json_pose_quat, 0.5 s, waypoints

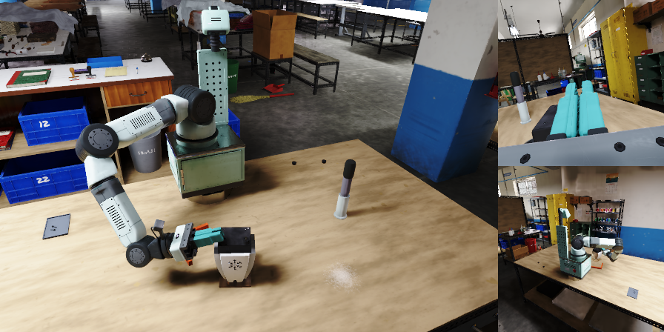R 459 -96 181, 39 87 31, 91 -41 0, 6. Camera 1102 -277 797, -79 33 -52, 38 93 1
{"arm": {"position": [0.459, -0.096, 0.181], "rotation": [0.441, -0.494, -0.321, -0.678], "gripper": 0.006}}

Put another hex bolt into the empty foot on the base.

{"arm": {"position": [0.461, -0.095, 0.179], "rotation": [0.442, -0.497, -0.318, -0.675], "gripper": 0.004}}
